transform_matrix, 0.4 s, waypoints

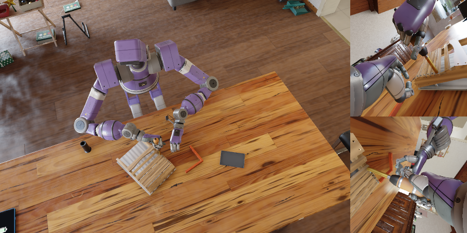R 529 -39 956, 91 15 -37, -18 98 -5, 0, tips 66 96 78, 21 32 75, 5 28 62, -11 27 52. L 499 41 866, 39 -22 -89, -77 45 -45, 2, tips 18 -34 106, 18 -60 108, 7 -43 74, -10 -40 66. Base. Camera 1224 -98 2397, -52 12 -84, 34 94 -7
right matrix: -0.359 -0.185 0.915 0.529 -0.114 0.982 0.153 -0.039 -0.926 -0.050 -0.373 0.956; gripper: 0.000; thumb: 0.066 0.096 0.078; index: 0.021 0.032 0.075; middle: 0.005 0.028 0.062; ring: -0.011 0.027 0.052
left matrix: -0.501 -0.771 0.393 0.499 -0.865 0.448 -0.224 0.041 -0.003 -0.452 -0.892 0.866; gripper: 0.002; thumb: 0.018 -0.034 0.106; index: 0.018 -0.060 0.108; middle: 0.007 -0.043 0.074; ring: -0.010 -0.040 0.066
base: 0.000 0.000 0.000

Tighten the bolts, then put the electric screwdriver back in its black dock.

right matrix: -0.354 -0.182 0.917 0.530 -0.115 0.982 0.151 -0.039 -0.928 -0.052 -0.368 0.952; thumb: 0.064 0.095 0.080; index: 0.021 0.031 0.069; middle: 0.006 0.030 0.059; ring: -0.011 0.030 0.050
left index: 0.018 -0.059 0.108; middle: 0.006 -0.043 0.074; ring: -0.010 -0.040 0.065
